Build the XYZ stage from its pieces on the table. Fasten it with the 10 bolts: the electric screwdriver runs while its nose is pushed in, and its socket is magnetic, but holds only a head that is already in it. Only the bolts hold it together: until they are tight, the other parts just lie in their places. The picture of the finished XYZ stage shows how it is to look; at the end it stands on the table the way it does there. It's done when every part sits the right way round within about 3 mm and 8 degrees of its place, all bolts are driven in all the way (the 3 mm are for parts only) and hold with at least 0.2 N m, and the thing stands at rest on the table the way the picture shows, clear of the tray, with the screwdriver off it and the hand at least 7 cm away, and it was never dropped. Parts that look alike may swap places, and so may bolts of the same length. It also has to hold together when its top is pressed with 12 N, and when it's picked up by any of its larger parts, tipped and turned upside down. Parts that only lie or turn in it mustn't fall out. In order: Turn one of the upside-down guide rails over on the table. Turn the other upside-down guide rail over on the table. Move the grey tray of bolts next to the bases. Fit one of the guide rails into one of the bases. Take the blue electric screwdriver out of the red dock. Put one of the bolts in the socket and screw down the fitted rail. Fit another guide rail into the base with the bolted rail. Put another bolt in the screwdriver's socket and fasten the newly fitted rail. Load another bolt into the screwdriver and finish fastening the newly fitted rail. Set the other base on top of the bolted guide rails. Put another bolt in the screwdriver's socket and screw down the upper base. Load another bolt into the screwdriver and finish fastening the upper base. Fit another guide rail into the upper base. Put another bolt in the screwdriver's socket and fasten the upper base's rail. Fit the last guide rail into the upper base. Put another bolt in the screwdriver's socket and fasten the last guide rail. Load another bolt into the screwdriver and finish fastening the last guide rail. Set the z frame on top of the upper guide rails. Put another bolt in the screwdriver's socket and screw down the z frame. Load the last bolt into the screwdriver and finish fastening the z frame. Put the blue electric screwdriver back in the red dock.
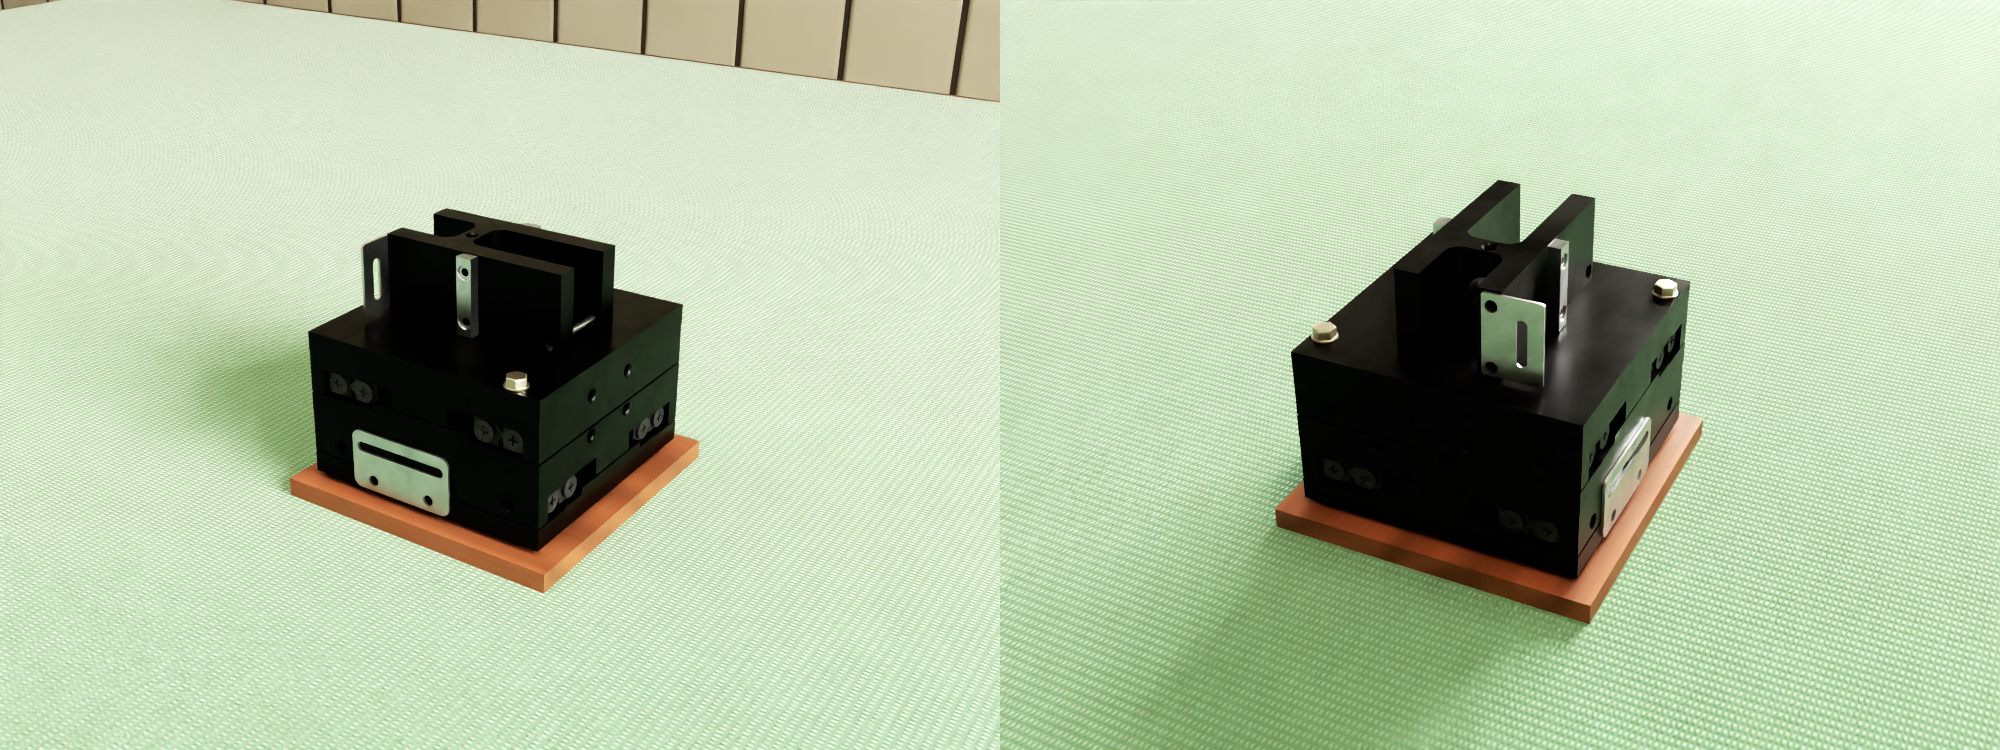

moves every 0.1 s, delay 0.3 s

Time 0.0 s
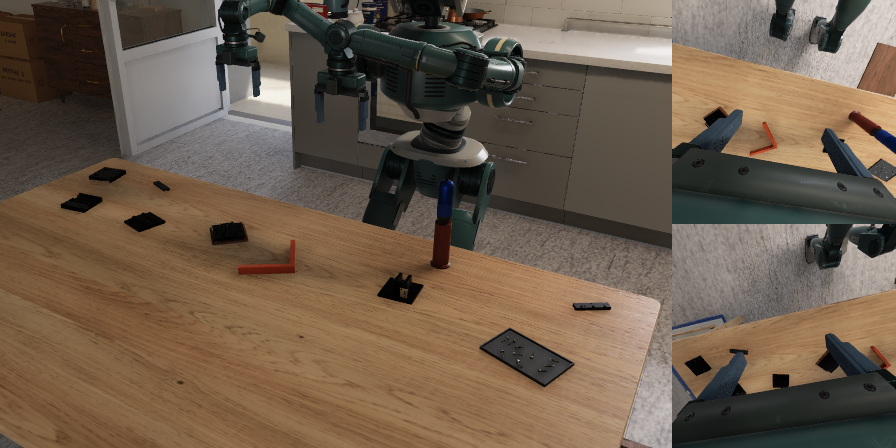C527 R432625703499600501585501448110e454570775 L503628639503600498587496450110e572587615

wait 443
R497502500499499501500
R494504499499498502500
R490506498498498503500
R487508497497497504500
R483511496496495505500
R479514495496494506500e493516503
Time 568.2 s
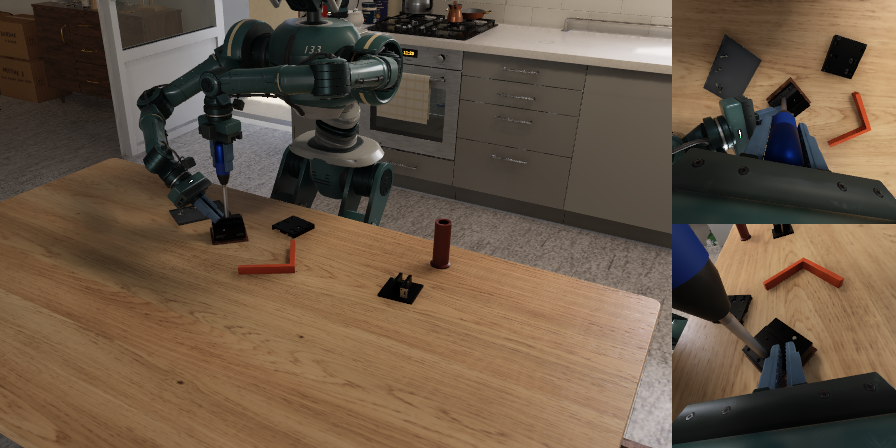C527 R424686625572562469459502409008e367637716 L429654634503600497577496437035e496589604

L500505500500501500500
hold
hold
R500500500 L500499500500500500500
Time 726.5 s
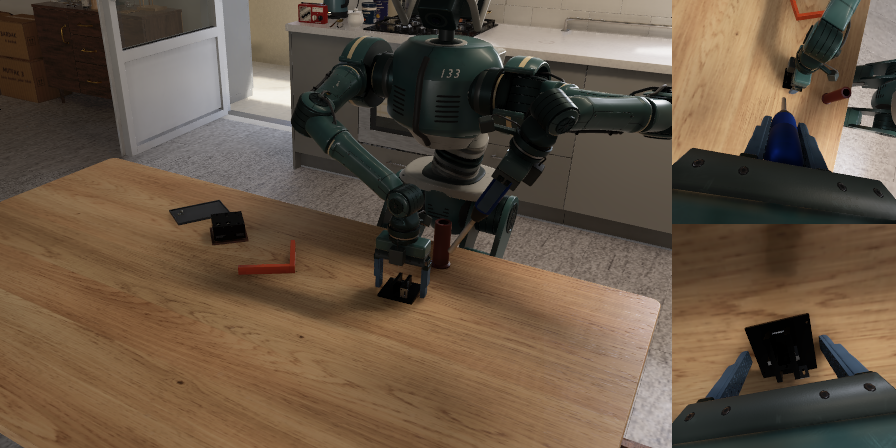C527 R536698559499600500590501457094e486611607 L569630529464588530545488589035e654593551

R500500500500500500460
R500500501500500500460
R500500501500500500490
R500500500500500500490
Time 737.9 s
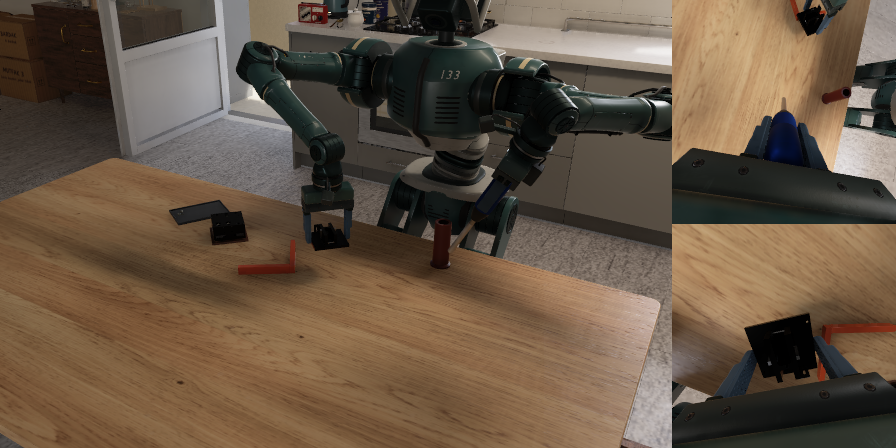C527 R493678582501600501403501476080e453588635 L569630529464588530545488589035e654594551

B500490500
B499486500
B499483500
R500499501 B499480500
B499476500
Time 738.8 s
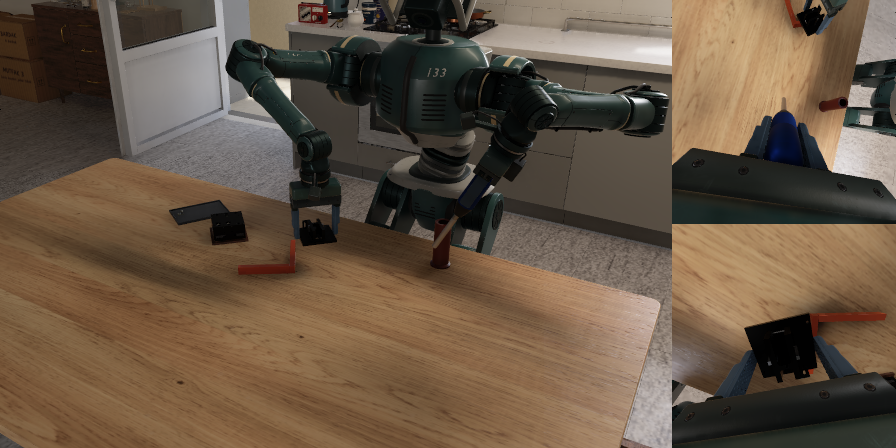C527 R483678590501600501403501476080e442588643 L560630536464588530545488589035e643594559

B499464500
B499462499
B498461500
B498461500
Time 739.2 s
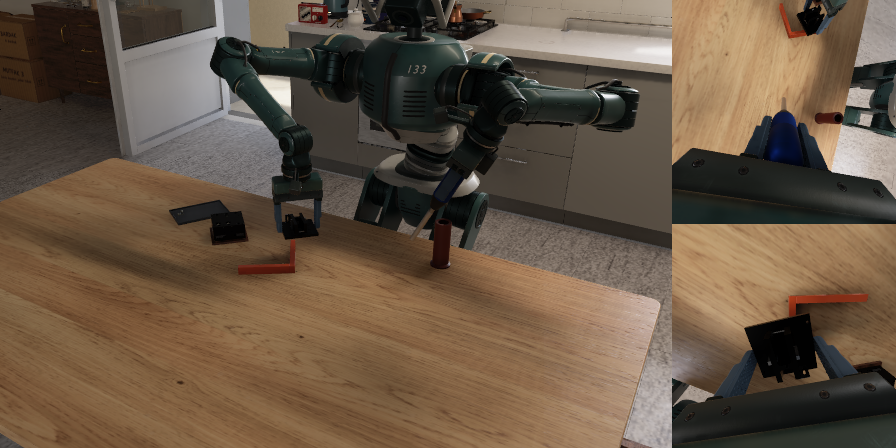C527 R472678598501600501403501476080e431588652 L548630544464588530545488588035e631594567

B498461500
B499461499
B499462499
B499462499
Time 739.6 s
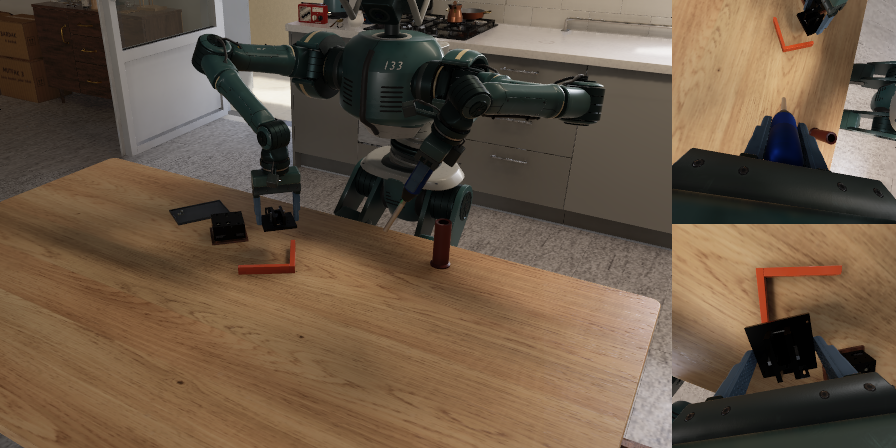C527 R459678608501600501403501476080e417588662 L535630555464588530545488588035e618594578

B499463500
B499465500
B499468500
B498470500
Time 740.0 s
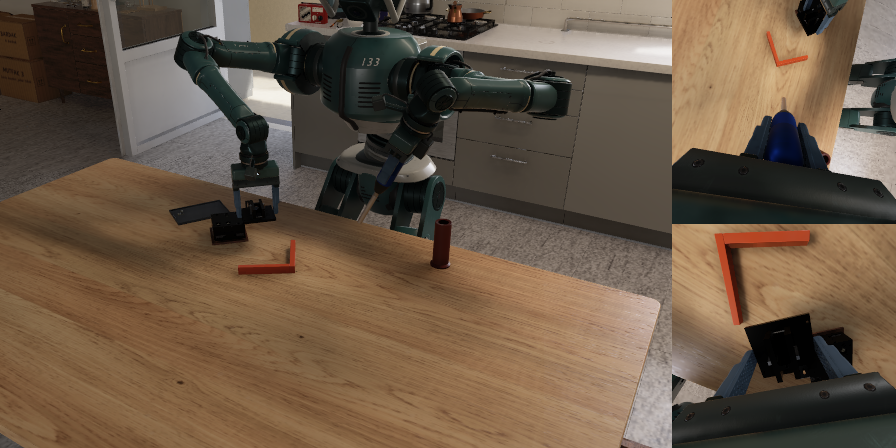C527 R447678617501600501403501476080e408588670 L523630563464588531545488588035e608594585

B499473500
B499475500
B499479499
B499482499
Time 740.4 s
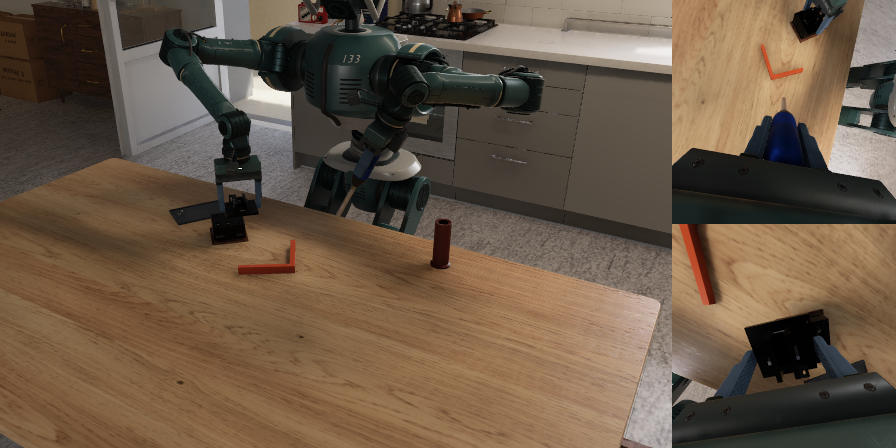C527 R435678627501600501403501476080e394588680 L511630572464588531545488588035e594594595

B500486500
B500490500
B500494500
hold
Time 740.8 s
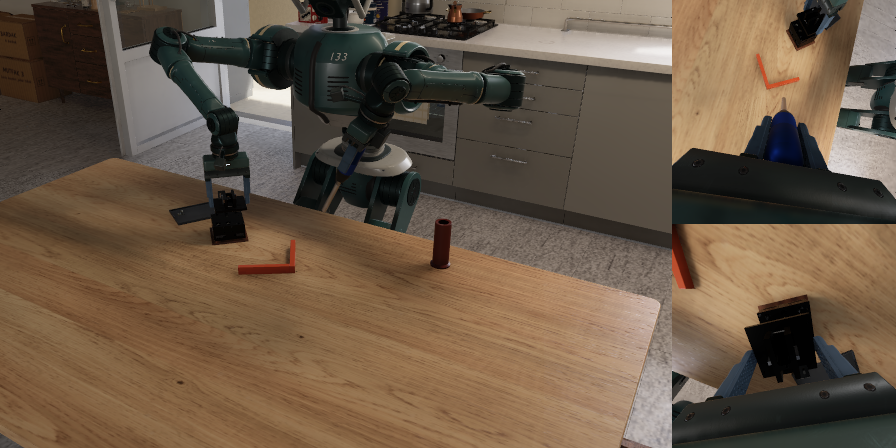C527 R428678632501600501403501476080e388588685 L504630578464588531545488588035e588594600

hold
hold
hold
hold
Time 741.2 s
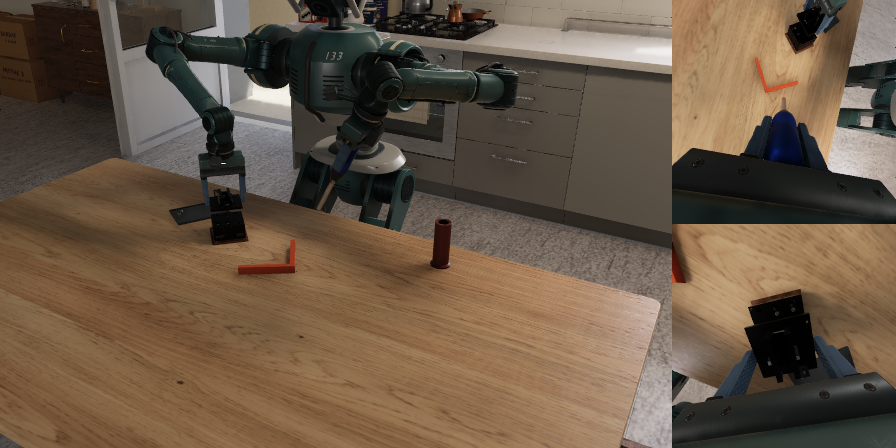C527 R426678633501600501403501476080e387588686 L502630579464588531545488588035e587594600

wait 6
R499501500
R498505501
R497509501
R496511502
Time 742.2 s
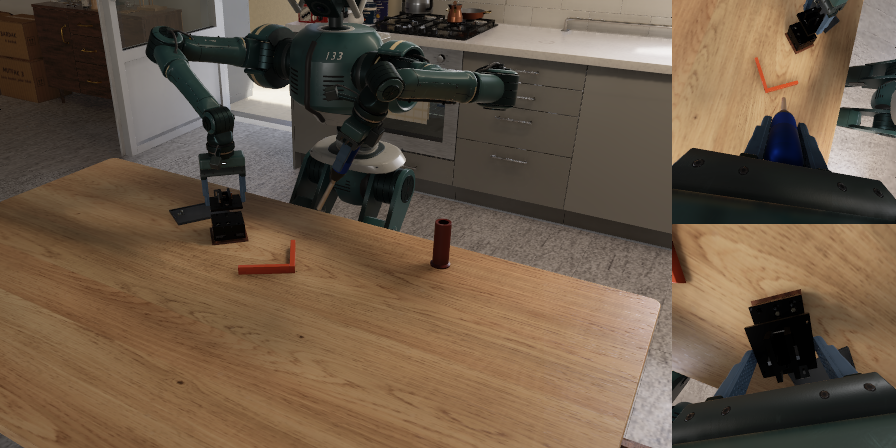C527 R426678633501600501403501476080e387588686 L502630579464588531545488588035e587594600

R496509501
hold
hold
hold
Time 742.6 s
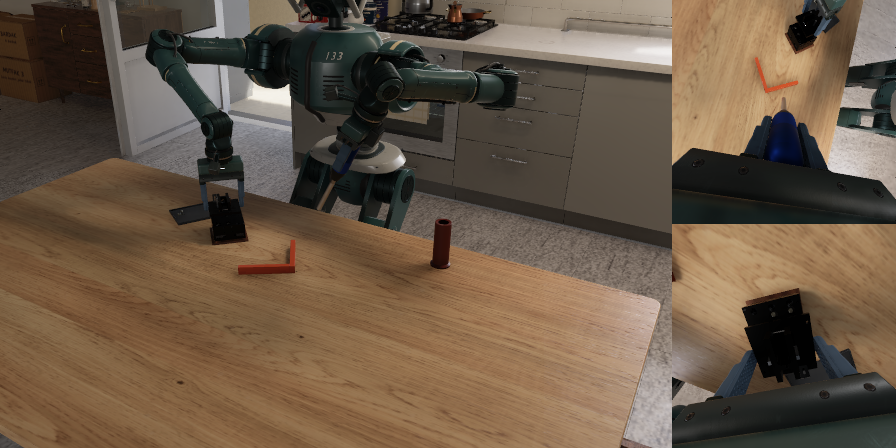C527 R424682634501600501403501476080e386591686 L502630579464588531545488588035e587594600

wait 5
R500500501
hold
R500500500500501500500
hold
hold
hold
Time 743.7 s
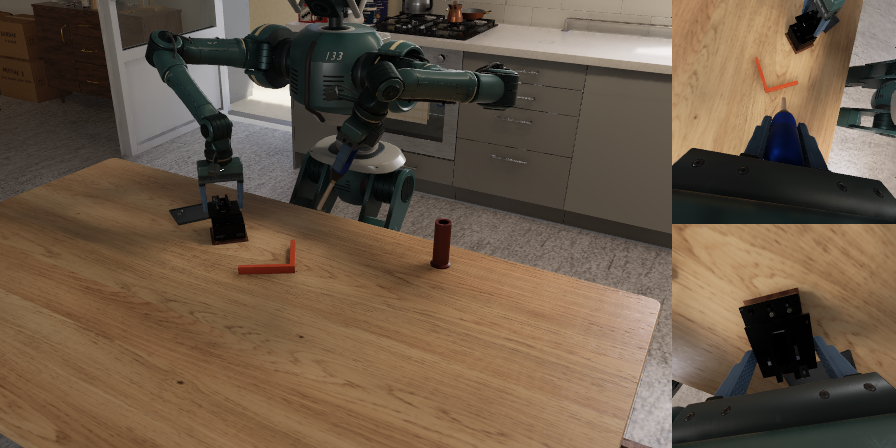C527 R424683634501600501403501477080e386591686 L502630579464588531545488588035e587594600

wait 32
R501500498
R502501495
R503501494
R503501495
R503501496
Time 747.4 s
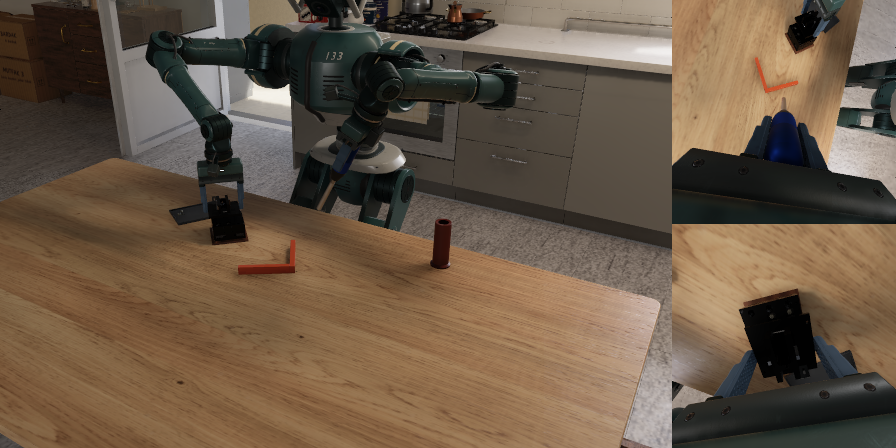C527 R425683633501600501403501477080e386591685 L502630579464588531545488588035e587594600

R503501496
R503501495499500500500
R503501495
R502501495
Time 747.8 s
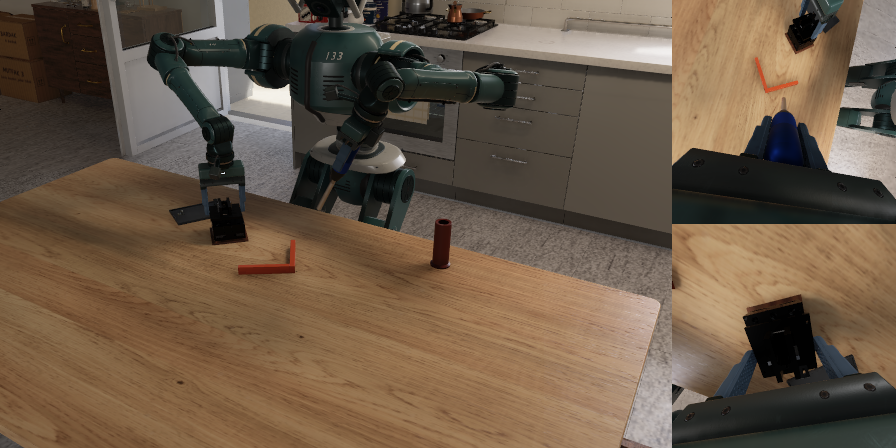C527 R426684631501600501403501477080e388592683 L502630579464588531545488588035e587594600

R502502497
R501503498
R500504500
R500503500
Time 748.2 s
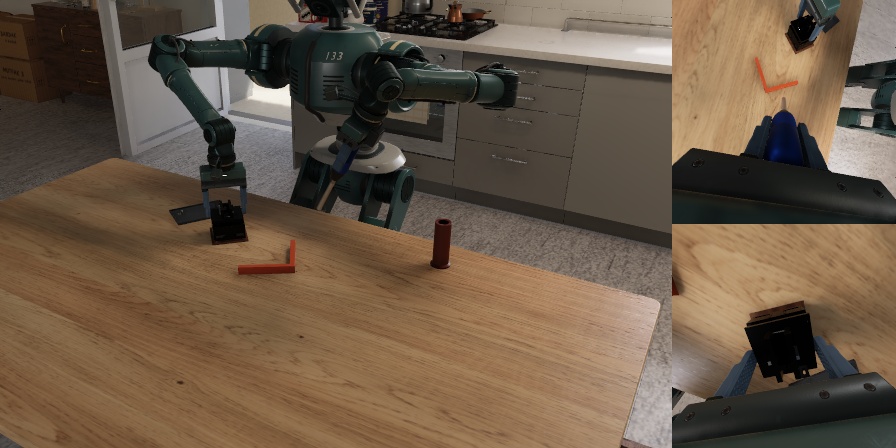C527 R427684629501600501403501477080e389593682 L502630579464588531545488588035e587594600

R500502500
R500502500
hold
R500502500
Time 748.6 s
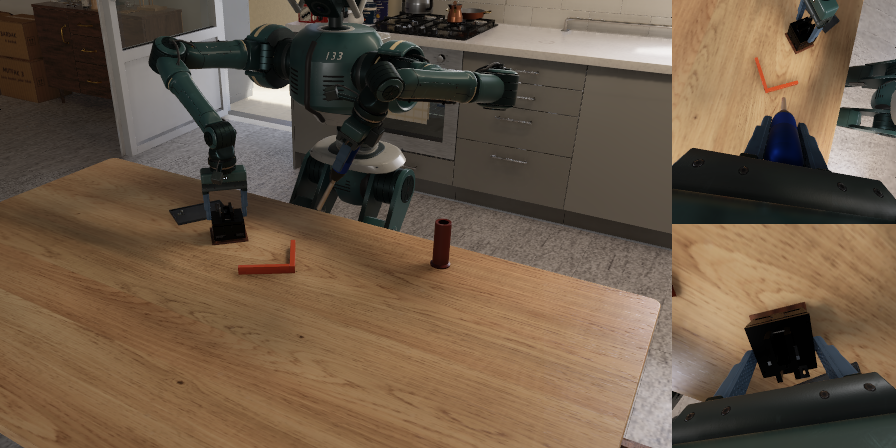C527 R427686628501600500403501477080e389594681 L502630579464588531545488588035e587594600

R500502500
hold
hold
hold
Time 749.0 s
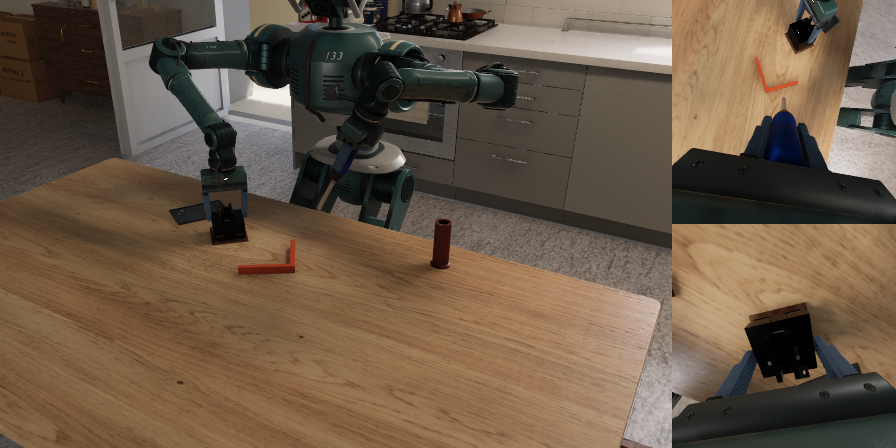C527 R427686628501600501403501477080e389594681 L502630579464588531545488588035e587594600

hold
R500502500500500500514
hold
R500502500
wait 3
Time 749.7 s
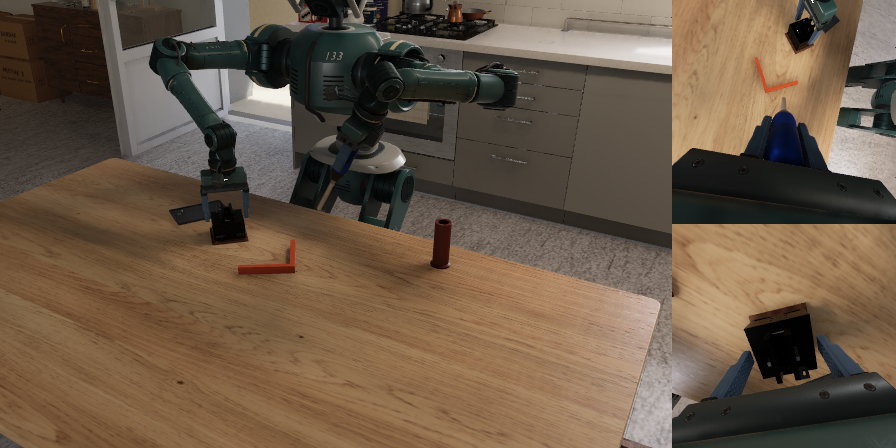C527 R427687628501600501403501477093e389595681 L502630579464588531545488588035e587594600

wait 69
R500496500 L495499504
R501490500 L488498508
R500482501 L477496517
R498476502 L467494524
R492477507500502500500 L460494529
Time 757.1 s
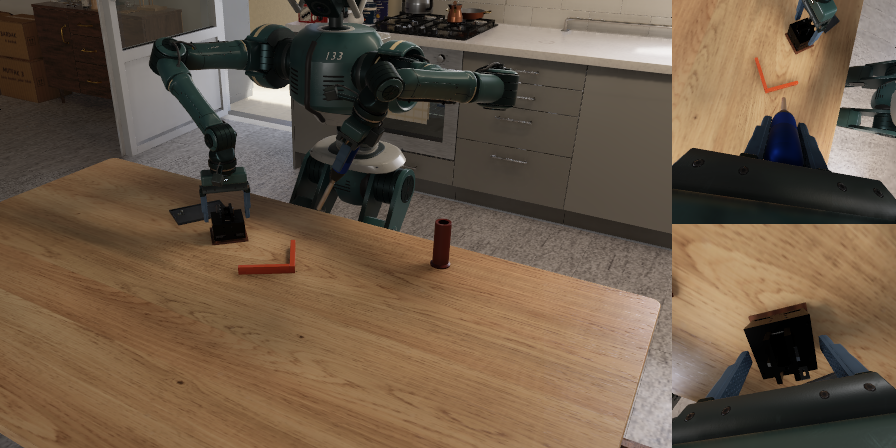C527 R427687628501600501403501477094e389594681 L501630579464588531545488588035e586594600

R485482515500504500500 L458494530e474487489
R475490524500505500500e484489529 L458494530
R468496530500507500460 L459493529500499501500
R464500533500508500460 L458492529
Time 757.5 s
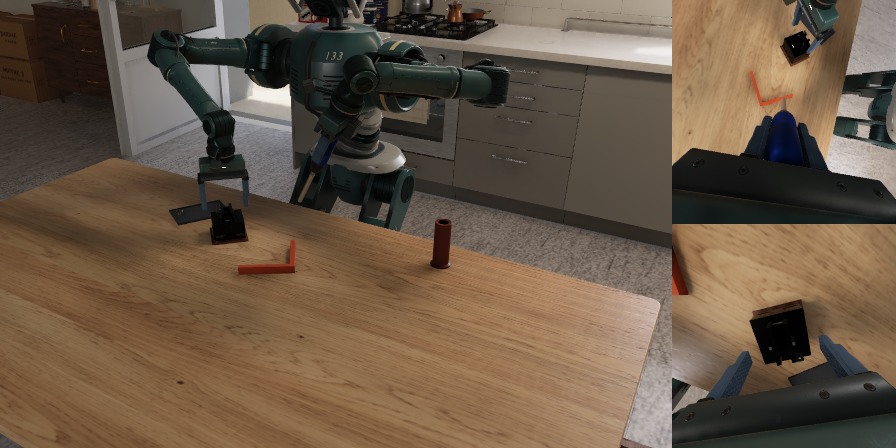C527 R426678630501600501402501478094e387589684 L488628588464588530545488588035e579591596

R464502534500508500460 L458492529
R463500533500507500460 L458493530
R464499532500507500460e486508547 L458494530
R464501531500508500460 L457494529500499500500
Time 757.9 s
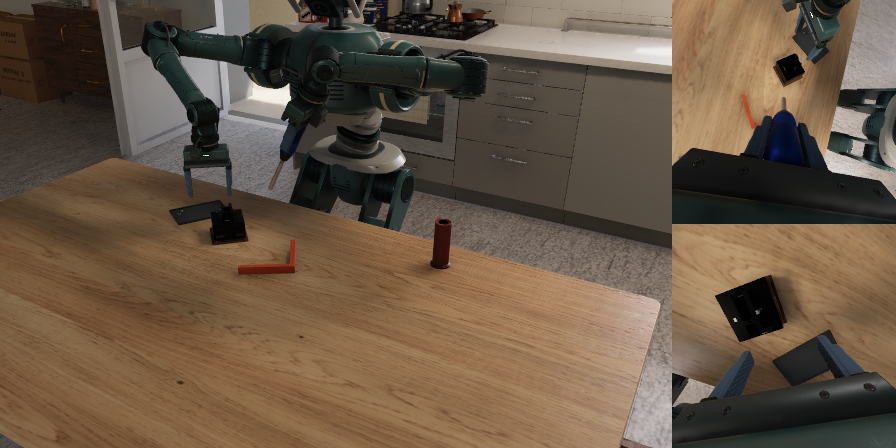C527 R413675641501600500401501488084e380587699 L470626601463588530545488589035e566585592

R466504531500508500460e492514546 L457494529e455484503
R474511525500506500460e494519536 L458494528
R484521518501504500461 L461493527
R491530509 L470494521
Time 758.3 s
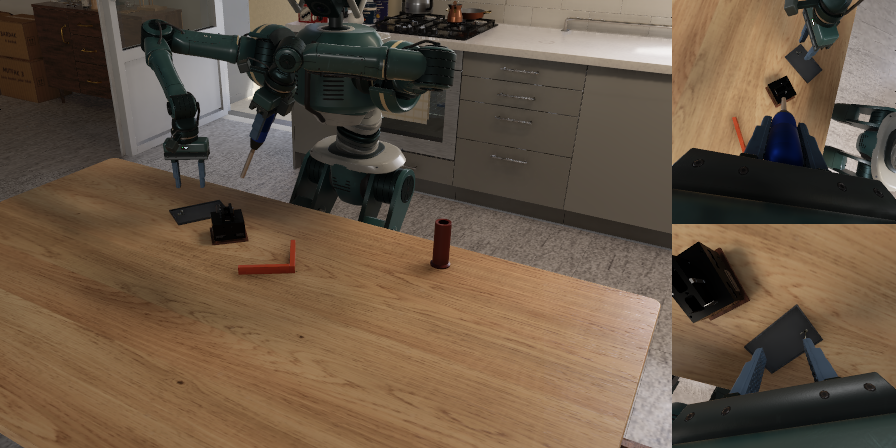C527 R398676655501600499400501499048e373589719 L452623614464588530544488589035e548580590

R497535502 L480498513
R499530500 L490498506
R499521500e499516498
R499510500 L500499500
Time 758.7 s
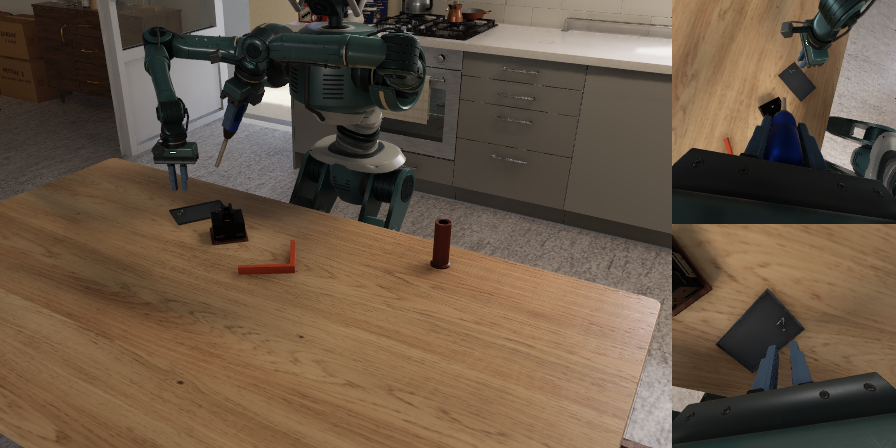C527 R389686663501600500400501505008e371598727 L435621625464588530544488589035e528574593

hold
hold
hold
hold
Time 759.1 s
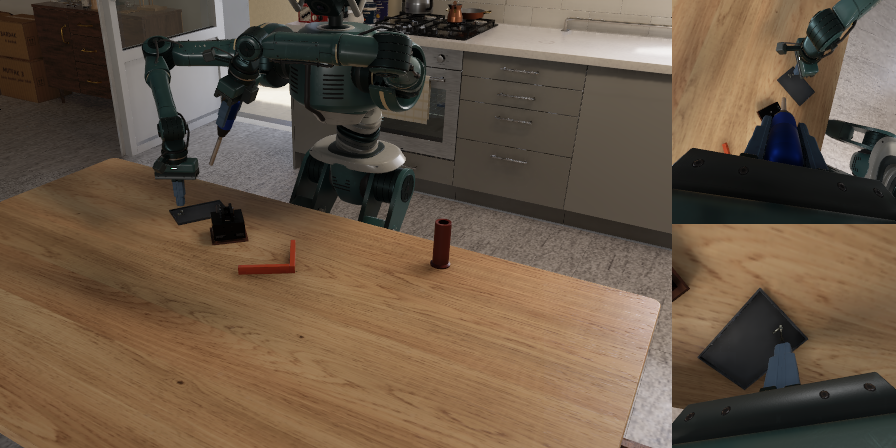C527 R389693663501600500400501505000e371602727 L433621626463588530544488589035e527574593

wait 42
R500501500500502500500
R501502498499505500500
R501503495499508500500
R501503495500509500500
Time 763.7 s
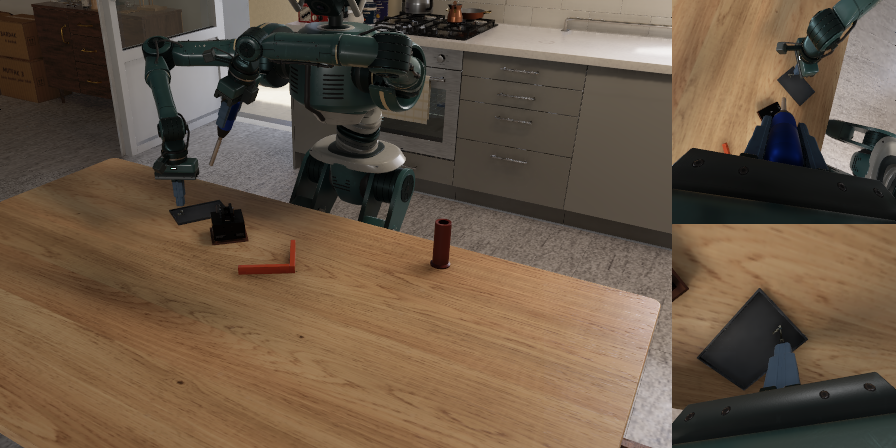C527 R389693663501600500400501506000e371602727 L433621626463588530544488589035e527574593

R501503496500508500500
R501504498
R500504499
R500504500
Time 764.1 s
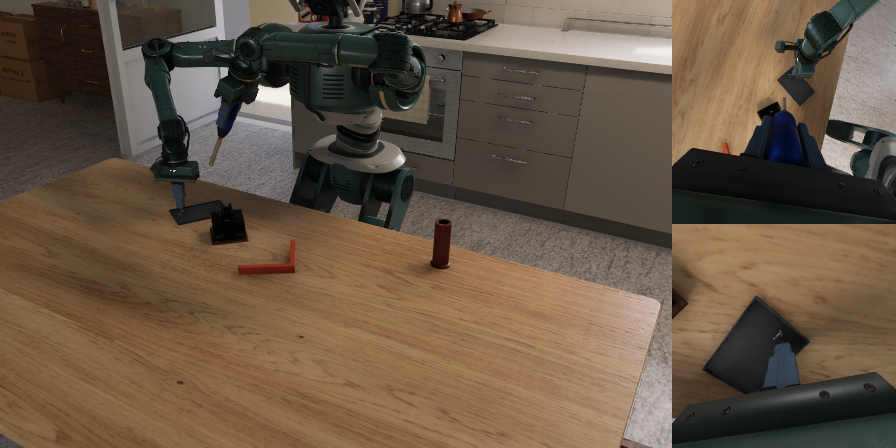C527 R390695662501600499402501518000e371603725 L433621626463588530544488589035e527574593

R500503500
R500503501
R500502501
R500500500
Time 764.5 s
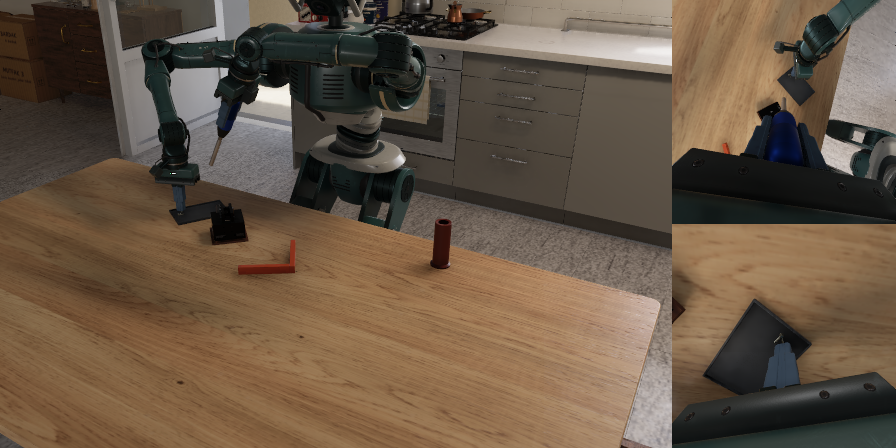C527 R390696661501600499402501519000e371604724 L433621626463588530544488589035e527574593

hold
R500500500
hold
hold
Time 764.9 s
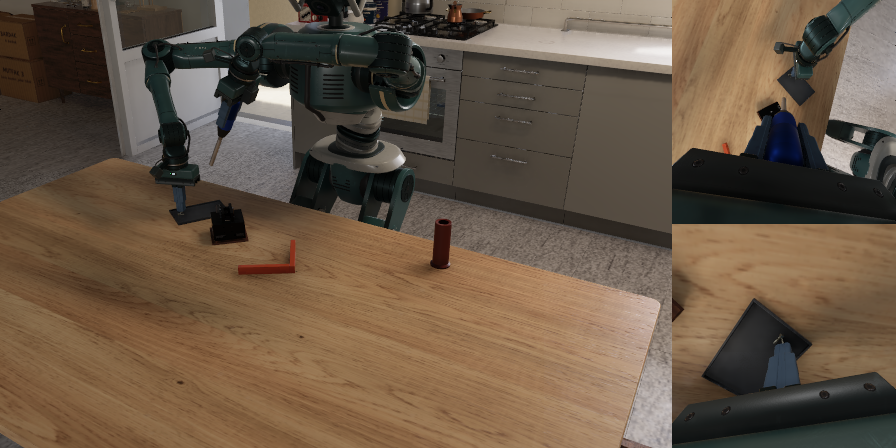C527 R390696661501600499402501519000e371604724 L433621626463588530544488589035e527574593

hold
hold
R501500501
R502500504
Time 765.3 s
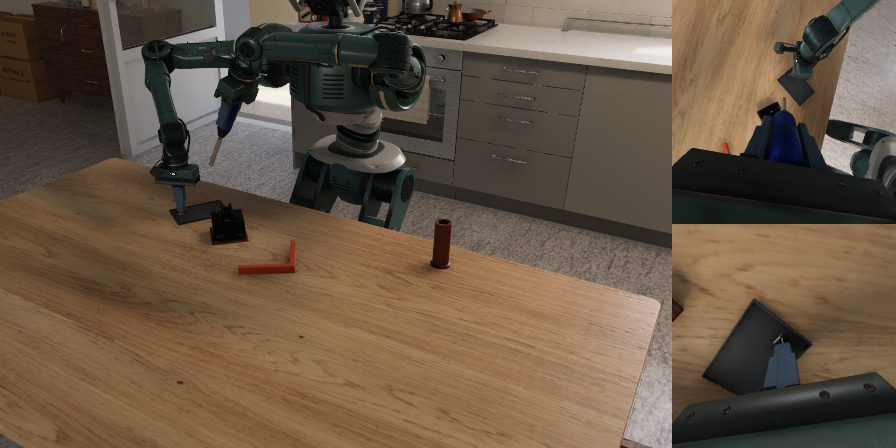C527 R390696661501600499402501519000e371604724 L433621626463588530544488589035e527574593

R504500506
R505501508
R505501509
R503501508
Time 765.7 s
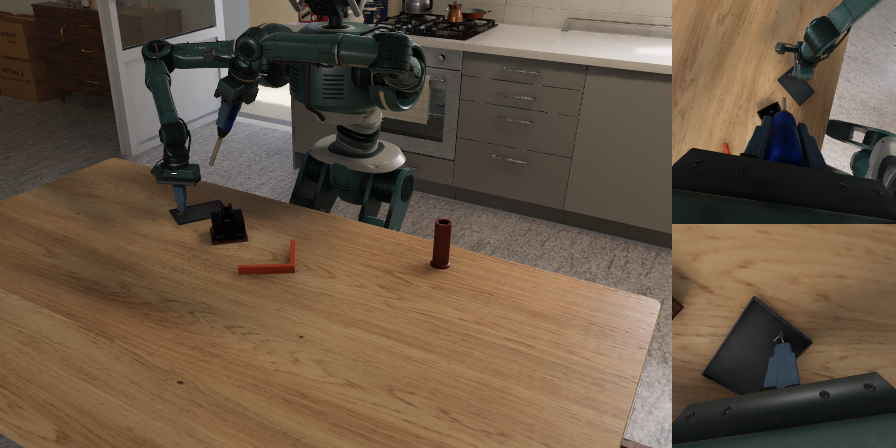C527 R390696662501600499402501519000e371604725 L433621626463588530544488589035e527574593

R502501505
hold
hold
hold
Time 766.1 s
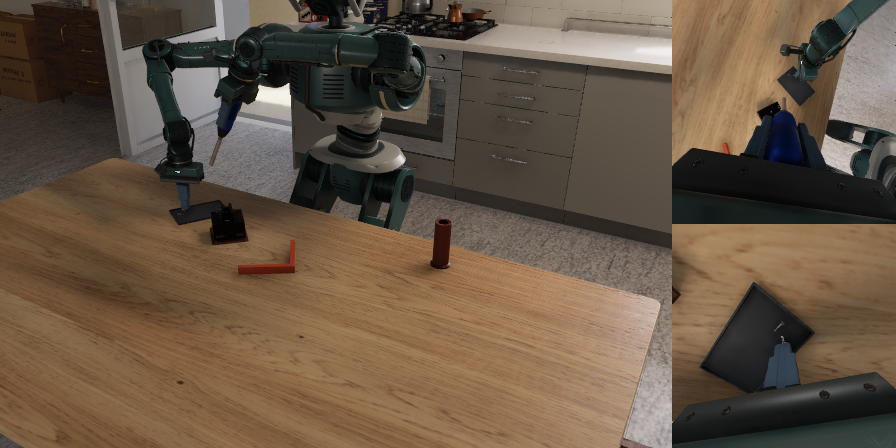C527 R392696666501600499402501519000e371604727 L433621626463588530544488589035e527574593

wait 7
R500500500501499500514
R500497500501497500509
R500494499500492500500
R500493498499482500500
R500494498500472500500
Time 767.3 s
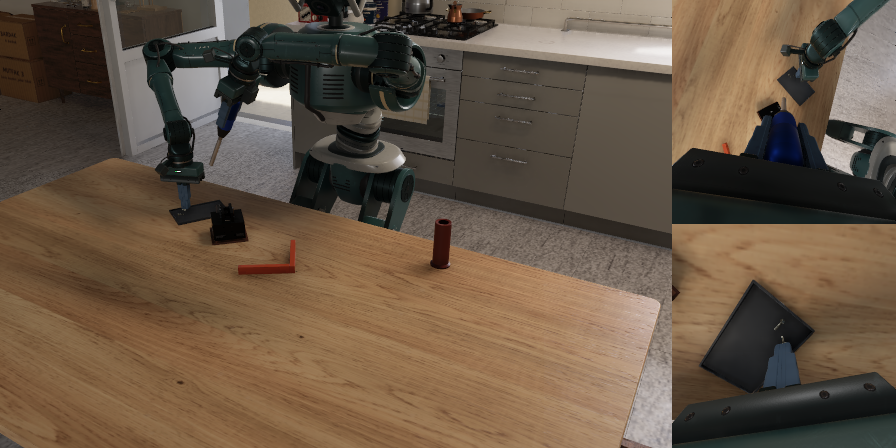C527 R392696666501600500402501517007e371604728 L433621626463588530544488589035e527574593

R500497498500464500500
R500500497500459500500e500495495
R500501498500458500500
R500501498500458500500
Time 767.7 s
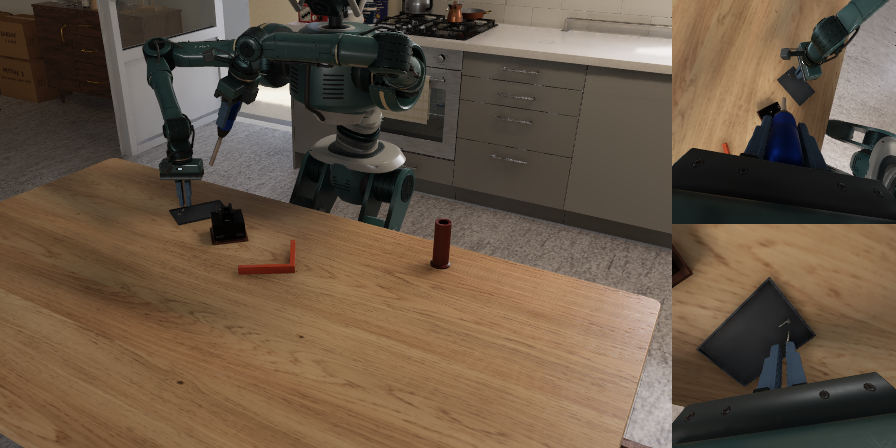C527 R392694665501600500401501487008e371603728 L433621626463588530544488589035e527574593

R500501498500458500500
R500500498500457500500
R500500498500458500500e500495495
R500500498500457500500e500499497 Le500502501
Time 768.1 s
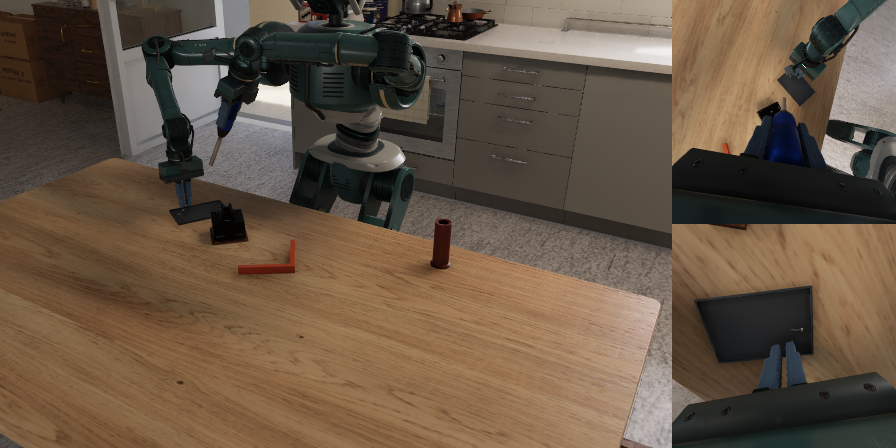C527 R392694663501600500427501432008e371602726 L433621626463588530544488589035e527573593

R499500497500457500500e500505501
R500501498500458500500 Le500504501
R500499498500458500500
R500500498500458500500
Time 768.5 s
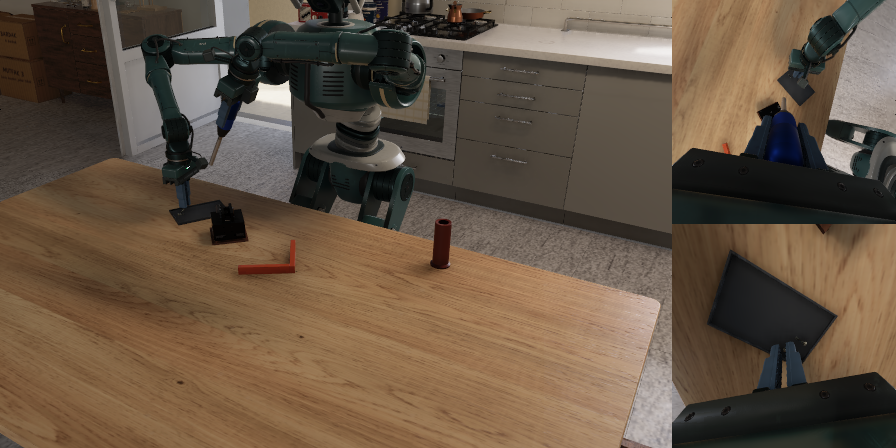C527 R393694661501600501473501404008e371601725 L433621626463588530544488589035e527573593

R500502499500457500500
R499501498500458500500
R499500498500457500500
R499500498500458500500
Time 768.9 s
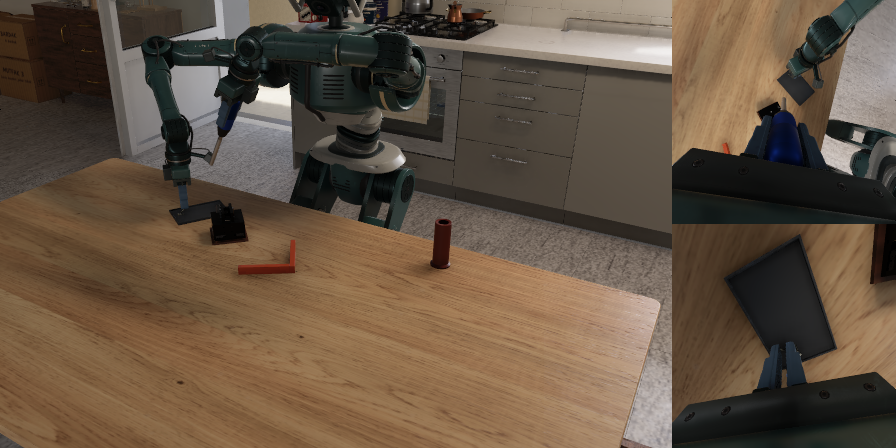C527 R394694661500600501534501406008e371602724 L433621626463588530544488589035e527574593

R499500497500460500500
R500500498500465500500
R500500499500474500500
R500500500500484500500
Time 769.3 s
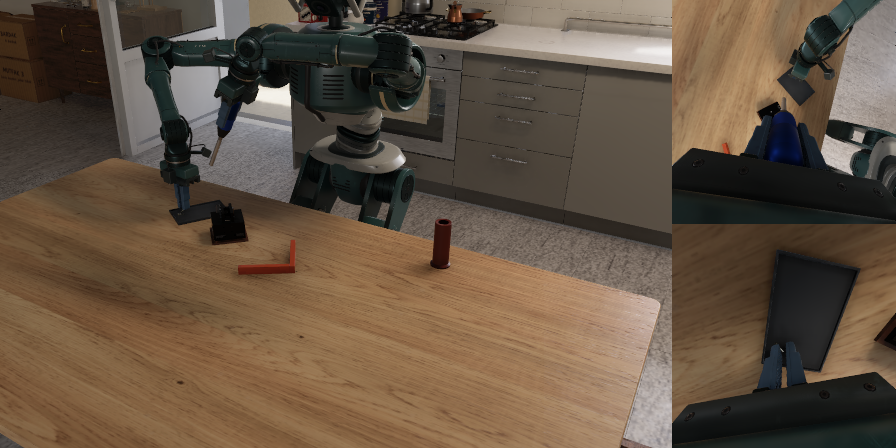C527 R394695660500600501586501450008e372602723 L433621626463588530544488589035e527574593

R500500500500493500500
hold
hold
R500500500500500500500
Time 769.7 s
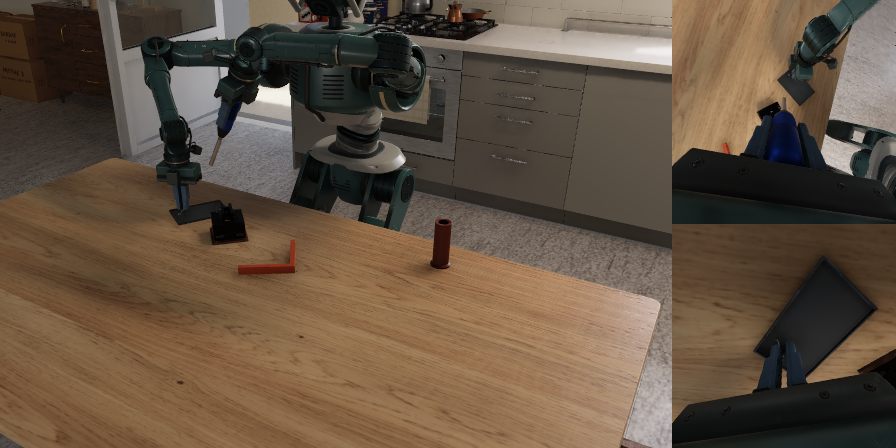C527 R394695660499600501598501480008e372602722 L433621626463588530544488589035e527574593

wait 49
R500500499
hold
hold
hold
hold
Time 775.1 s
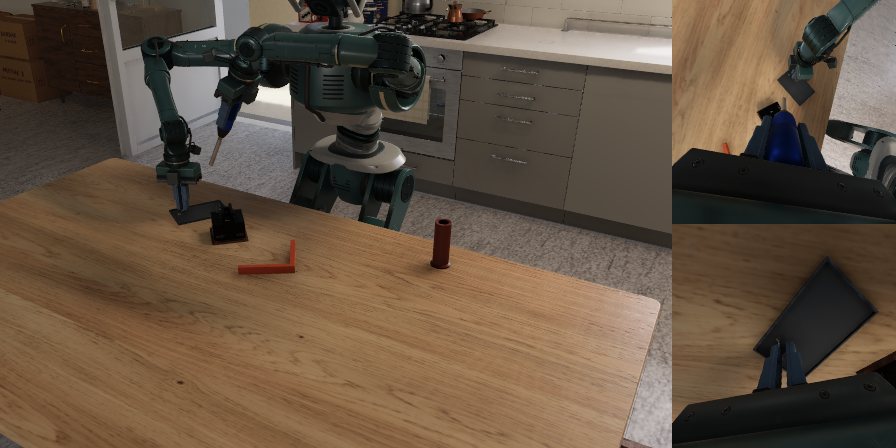C527 R394695660499600501598501481008e372602722 L433621626463588530544488589035e527574593

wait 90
R499500499499502498500
R497500498498504495500e500499504
R496499497498505492500
R495498497498506491500
R496498497498506491500
R497499498498504493500
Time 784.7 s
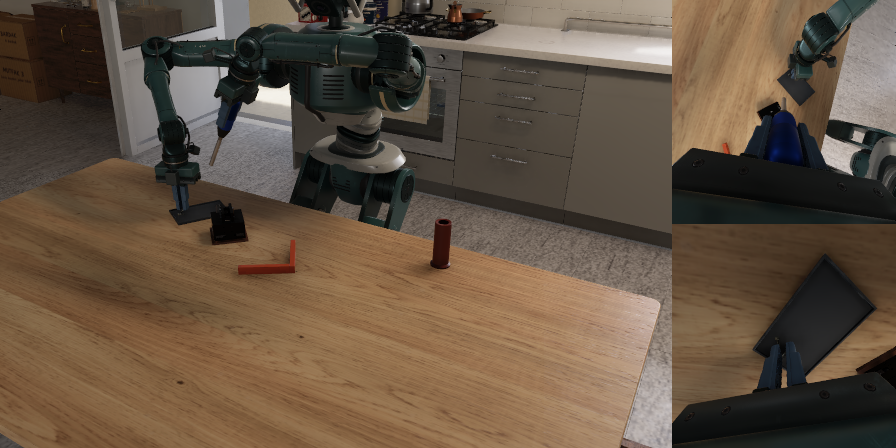C527 R394695660503600499598497479008e372601723 L433621626463588530544488589035e527574593

hold
R499500499499501499500
hold
hold
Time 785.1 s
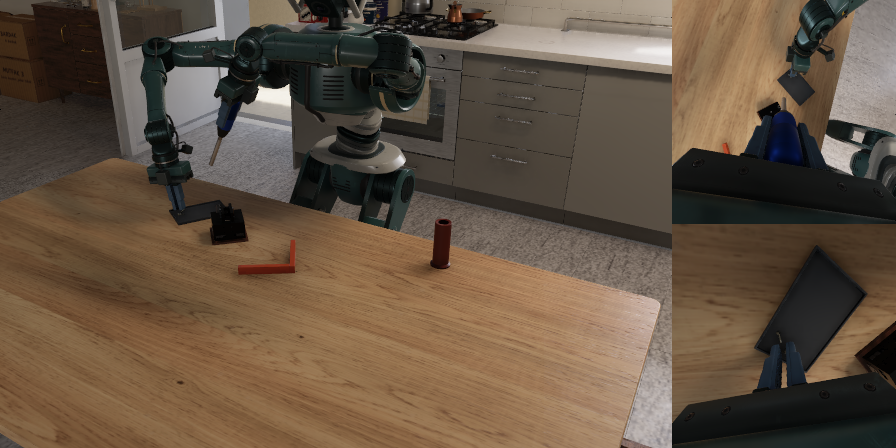C527 R392694658515599496595485472008e371603726 L433621626463588530544488589035e527575593

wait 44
R501501502
R501502504
R501502505501499500500
R501502505
